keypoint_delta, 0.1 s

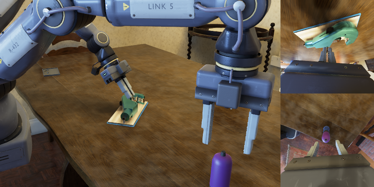R 149 271 470, 0 100 -1, 89 0 -46, 58. L -34 439 1090, 53 80 -30, 57 -7 82, 6. Base. Camera 511, 0 37 93, 100 -1 0

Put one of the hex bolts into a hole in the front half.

R500500500 L501503494503497503510499512
